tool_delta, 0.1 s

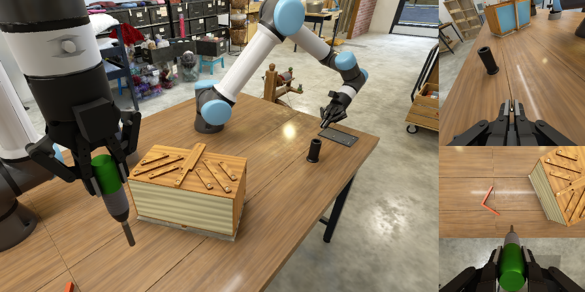R -164 224 262, 1 100 0, 70 0 72, 31. L 454 551 960, -62 55 -55, -57 16 81, 6. Camera 619, -1 57 82, 100 3 0

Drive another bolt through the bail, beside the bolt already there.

R500500499500500500490 L538494525497496524494
